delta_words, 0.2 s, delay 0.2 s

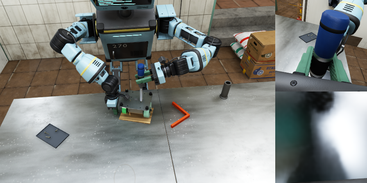R -151 935 857, 5 100 -1, -10 0 -100, 12. L -17 672 824, -96 25 -10, -10 1 99, 31. Base. Camera 948, -2 67 74, 100 3 0

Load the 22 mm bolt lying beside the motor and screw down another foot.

R down 1 tipaway 0 close 12 L down 1 tipaway 0 close 31 B500500500
